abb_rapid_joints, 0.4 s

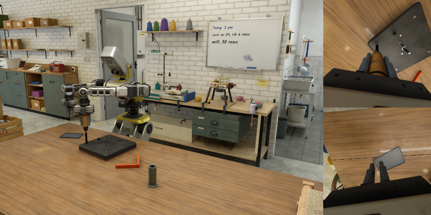R joints 76 61 -69 121 -92 100 -131, 372 -241 142, 0 0 -100, -17 98 0, 14. L joints 99 22 -94 69 98 -92 80, 544 122 179, 1 0 -100, -56 83 -1, 35. Torso joints 338. Base. Camera 1606 1366 666, -82 -52 -24, -54 84 0
T_ROB_R: MoveAbsJ [75.6,60.7,-69.3,121.1,-91.7,100.4,-131.2], vmax, fine, tool0;
T_ROB_R: g_MoveTo 13.8;
T_ROB_L: MoveAbsJ [98.9,22.4,-94.3,69.0,97.7,-91.6,80.1], vmax, fine, tool0;
T_ROB_L: g_MoveTo 35.2;
Set_torso [338.0];
Set_base [0.0,0.0,0.0];

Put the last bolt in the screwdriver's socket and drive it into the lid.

T_ROB_R: MoveAbsJ [75.6,60.7,-69.3,121.1,-91.7,100.5,-131.2], vmax, fine, tool0;
T_ROB_L: MoveAbsJ [98.7,21.9,-94.3,67.6,97.9,-91.7,79.2], vmax, fine, tool0;
T_ROB_L: g_MoveTo 25.3;
